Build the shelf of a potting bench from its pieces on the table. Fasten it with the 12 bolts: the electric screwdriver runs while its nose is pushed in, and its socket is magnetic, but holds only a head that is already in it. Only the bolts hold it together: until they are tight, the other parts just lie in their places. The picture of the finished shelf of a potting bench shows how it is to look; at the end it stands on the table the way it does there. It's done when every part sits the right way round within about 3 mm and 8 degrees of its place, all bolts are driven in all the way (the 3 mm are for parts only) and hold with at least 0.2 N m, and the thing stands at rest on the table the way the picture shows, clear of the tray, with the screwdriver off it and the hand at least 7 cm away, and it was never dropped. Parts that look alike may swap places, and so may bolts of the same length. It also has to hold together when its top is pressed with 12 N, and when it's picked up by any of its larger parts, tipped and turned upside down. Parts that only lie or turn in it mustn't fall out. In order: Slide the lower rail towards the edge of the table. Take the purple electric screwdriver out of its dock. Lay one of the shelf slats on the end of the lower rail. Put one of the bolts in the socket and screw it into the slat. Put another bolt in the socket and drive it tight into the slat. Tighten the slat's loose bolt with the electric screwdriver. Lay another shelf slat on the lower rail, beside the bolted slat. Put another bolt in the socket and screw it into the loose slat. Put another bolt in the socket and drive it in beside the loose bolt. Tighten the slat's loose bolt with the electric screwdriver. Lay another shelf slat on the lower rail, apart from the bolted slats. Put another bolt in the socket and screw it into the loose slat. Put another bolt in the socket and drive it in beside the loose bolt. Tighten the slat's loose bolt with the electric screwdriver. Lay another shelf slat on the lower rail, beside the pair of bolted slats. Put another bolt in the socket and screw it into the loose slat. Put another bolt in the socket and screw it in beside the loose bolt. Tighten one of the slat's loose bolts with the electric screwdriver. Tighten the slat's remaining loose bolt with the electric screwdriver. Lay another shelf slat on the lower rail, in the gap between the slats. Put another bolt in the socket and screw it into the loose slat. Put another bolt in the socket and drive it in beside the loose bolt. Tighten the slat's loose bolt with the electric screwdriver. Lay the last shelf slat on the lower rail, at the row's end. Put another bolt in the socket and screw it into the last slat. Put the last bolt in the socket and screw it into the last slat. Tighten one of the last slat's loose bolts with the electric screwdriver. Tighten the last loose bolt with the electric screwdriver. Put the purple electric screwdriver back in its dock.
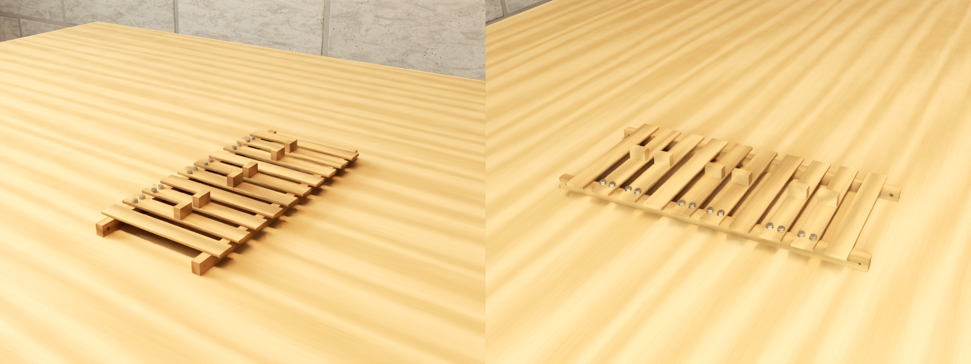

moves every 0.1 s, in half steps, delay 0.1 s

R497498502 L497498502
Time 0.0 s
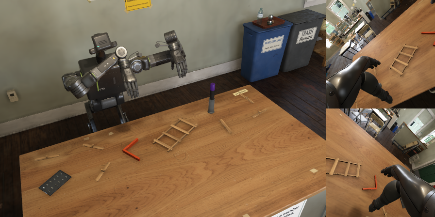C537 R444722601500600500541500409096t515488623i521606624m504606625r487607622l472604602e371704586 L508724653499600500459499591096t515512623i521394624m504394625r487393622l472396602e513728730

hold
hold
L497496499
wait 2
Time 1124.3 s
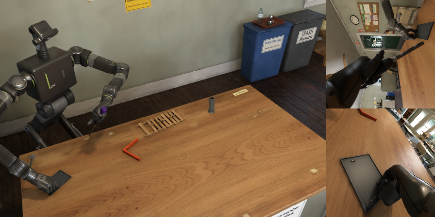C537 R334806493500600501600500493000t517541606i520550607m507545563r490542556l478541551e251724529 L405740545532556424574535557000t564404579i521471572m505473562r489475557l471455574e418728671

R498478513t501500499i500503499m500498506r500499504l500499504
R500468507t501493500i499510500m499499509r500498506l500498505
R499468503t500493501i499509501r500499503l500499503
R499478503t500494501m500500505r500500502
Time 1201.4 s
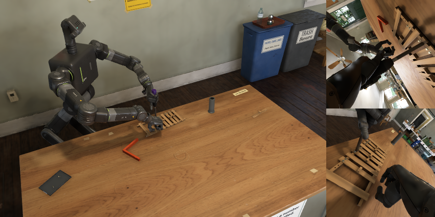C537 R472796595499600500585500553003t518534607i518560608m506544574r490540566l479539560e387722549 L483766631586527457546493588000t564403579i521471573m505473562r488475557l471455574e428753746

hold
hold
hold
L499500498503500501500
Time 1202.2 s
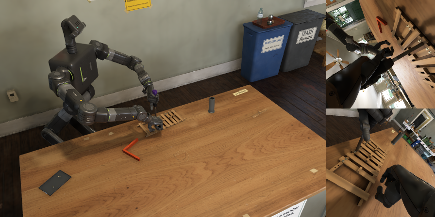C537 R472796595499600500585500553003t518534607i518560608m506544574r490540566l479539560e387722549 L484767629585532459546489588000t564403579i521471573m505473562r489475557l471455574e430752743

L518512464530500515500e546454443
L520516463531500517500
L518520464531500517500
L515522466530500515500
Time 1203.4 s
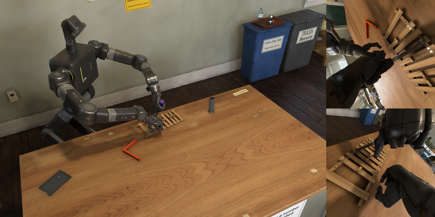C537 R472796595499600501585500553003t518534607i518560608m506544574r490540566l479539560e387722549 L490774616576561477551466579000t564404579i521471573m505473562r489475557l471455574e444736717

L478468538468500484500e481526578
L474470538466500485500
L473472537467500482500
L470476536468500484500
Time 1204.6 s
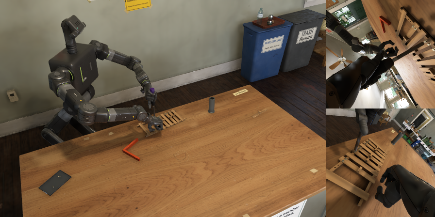C537 R472796595499600501585500553003t518534607i518560608m506544574r490540566l479539560e387722549 L480762630586526457546493588000t564404579i521471573m505473562r489475557l471455574e429753745

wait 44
L497500499e503496501
L496506498
L499510498
L499508498
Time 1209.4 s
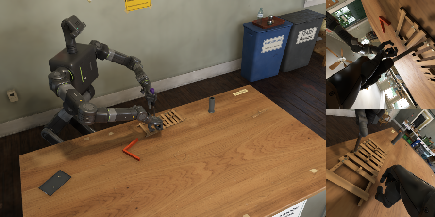C537 R472796595499600500585500553003t518534607i518560608m506544574r490540566l479539560e387722549 L480763629586526457546493588000t564404579i521471573m505473562r489475557l471455574e429753745

L501504497
L500500496
L501500497
L502500503
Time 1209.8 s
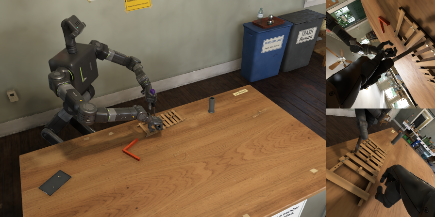C537 R472796595499600500585500553003t518534607i518560608m506544574r490540566l479539560e387722549 L481764629586527457546493588000t564404579i521471573m505473562r489475557l471455574e429753744

L500500507
L497500506
L493500504
L491500501
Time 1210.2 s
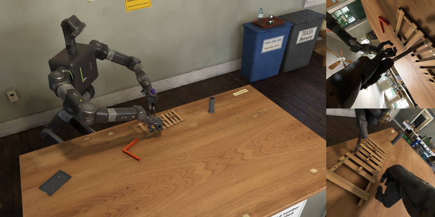C537 R472796595499600501585500553003t518534607i518560608m506544574r490540566l479539560e387722549 L481764629586527457546493588000t564403579i521471573m505473562r489475557l471455574e429753745

L495500499
L497500495
hold
L502498499
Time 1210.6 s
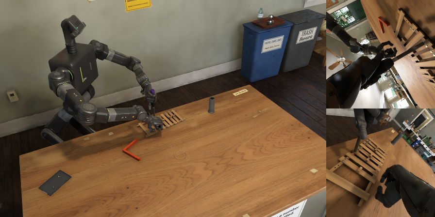C537 R472796595499600500585500553003t518534607i518560608m506544574r490540566l479539560e387722549 L480765629586527457546493588000t564404579i521471573m505473562r489475557l471455574e429754745

L501498502
hold
L498498504
L498500504
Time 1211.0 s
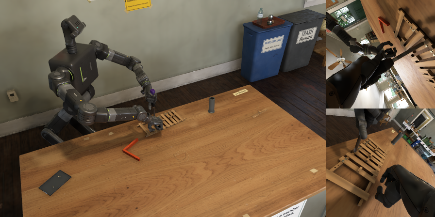C537 R472796595499600501585500553003t518534607i518560608m506544574r490540566l479539560e387722549 L481765629586527457546493588000t564404579i521471573m505473562r489475557l471455574e429753745

L497500502
hold
L497504499
L499510498
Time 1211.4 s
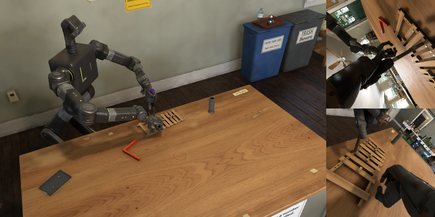C537 R472796595499600501585500553003t518534607i518560608m506544574r490540566l479539560e387722549 L480765629586527457546493588000t564404579i521471573m505473562r489475557l471455574e428753745

L499512498
L502516499
L504518500e490516494
L507520496
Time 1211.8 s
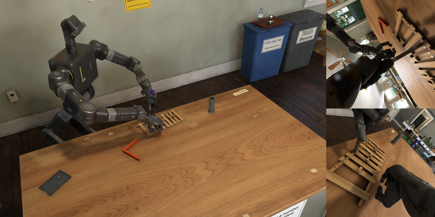C537 R472796595499600500585500553003t518534607i518560608m506544574r490540566l479539560e387722549 L480766629586527457547493588000t564404579i521471573m505473562r488475557l471455574e428754744

L505522497
L503522498
hold
hold
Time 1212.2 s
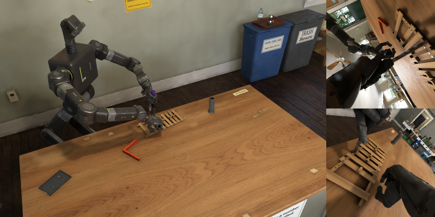C537 R472796595500600500585500553003t518534607i518560608m506544574r490540566l479539560e387722549 L481767628586529457547493588000t564403579i521471572m505473562r488475557l471455574e428754743

hold
L501520502
hold
hold
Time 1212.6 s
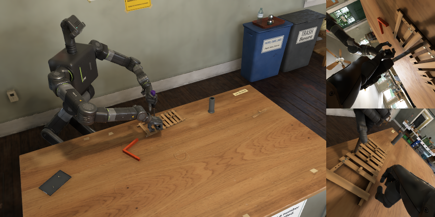C537 R472796595499600500585500553003t518534607i518560608m506544574r490540566l479539560e387722549 L481767628585529457547493588000t564403579i521471572m505473562r488475557l471455574e429754743

hold
hold
hold
hold
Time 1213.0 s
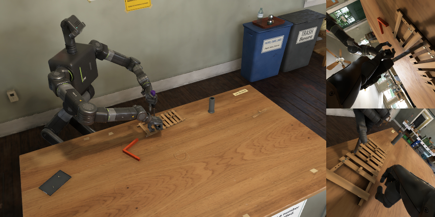C537 R472796595500600500585500553003t518534607i518560608m506544574r490540566l479539560e387722549 L481767628586529457547493588000t564403579i521471572m505473562r488475557l471455574e428754743

hold
hold
hold
hold
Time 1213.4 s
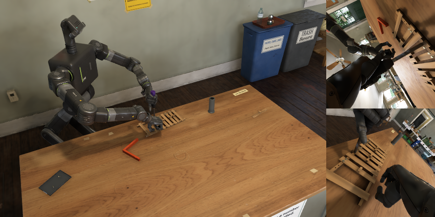C537 R472796595500600500585500553003t518534607i518560608m506544574r490540566l479539560e387722549 L481767628586529457547493588000t564403579i521471572m505473562r488475557l471455574e428755743

hold
hold
hold
hold
